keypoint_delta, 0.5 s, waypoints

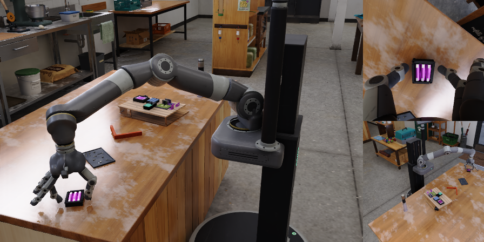R -381 719 1048, 0 100 0, -99 0 -14, 73, tips 0 -49 176, 30 120 161, 0 47 178, -30 125 157. Base. Camera 751, -1 39 92, 100 2 0

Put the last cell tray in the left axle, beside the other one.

R507478460513501504483499496t500491500i500505496m500510500r500499500 B500500500
